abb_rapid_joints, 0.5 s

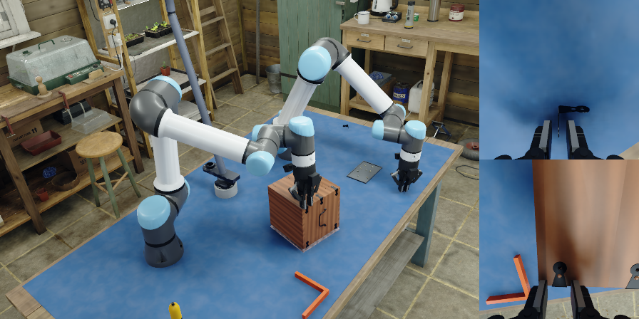R joints 25 6 103 112 95 38, 489 -96 229, 9 -6 -99, 22 97 -4, 22. L joints -13 26 108 131 90 -53, 628 412 29, -6 0 -100, 65 76 -4, 14. Camera 1166 -1089 1183, -59 60 -54, 75 65 -10
T_ROB_R: MoveAbsJ [25.0,5.5,103.0,111.8,95.2,37.8], vmax, fine, tool0;
T_ROB_R: g_MoveTo 22.4;
T_ROB_L: MoveAbsJ [-12.7,25.7,108.1,130.6,90.3,-53.3], vmax, fine, tool0;
T_ROB_L: g_MoveTo 14.1;

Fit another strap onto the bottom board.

T_ROB_R: MoveAbsJ [25.1,5.6,103.0,111.8,95.3,37.8], vmax, fine, tool0;
T_ROB_L: g_MoveTo 0.0;
